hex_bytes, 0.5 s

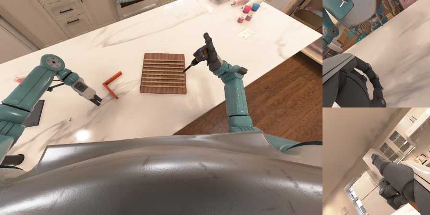R 117 311 334, -92 -15 -36, -27 -41 87, 0, tips 65 95 79, 22 38 60, 5 35 56. L -334 518 240, 6 100 -4, -86 7 50, 0, tips 18 -39 106, 21 -51 108, 7 -45 63. Base. Head -4 68. Camera 549, 0 93 38, 100 0 0

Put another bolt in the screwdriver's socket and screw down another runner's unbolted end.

7717A5B169B56867A4FFF8008008008008008008008008007067B97DB7F588967CFFF800800800800800800800800800800800800800800
